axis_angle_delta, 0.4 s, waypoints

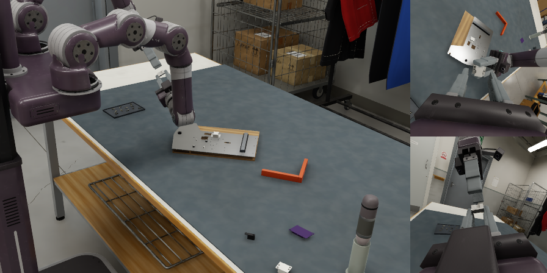R 474 50 229, 23 93 27, 81 -34 48, 24. L 464 80 270, 21 -59 -78, -55 -73 41, 45. Base. Camera -405 -1397 845, 53 72 -45, 81 -59 2

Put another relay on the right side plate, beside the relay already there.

right gripper: 1.8
left position: 0.1 -1.3 -2.1; rotation: -0.24 0.64 0.74 0.7; gripper: 3.1
